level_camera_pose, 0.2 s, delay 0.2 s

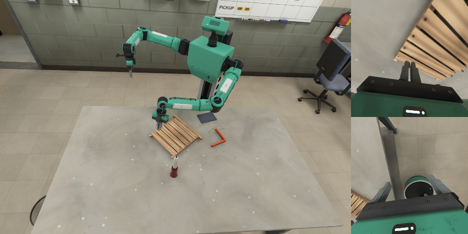R -304 876 1311, 0 100 1, -17 0 99, 106. L -44 1043 860, -10 95 -28, 93 -2 -38, 6. Base. Camera 1127, 6 73 68, 100 -8 0
R424719578500600501483500599106 L489761465490595472593498462006 B500500500

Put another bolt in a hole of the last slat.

L480765466483592464589499455000
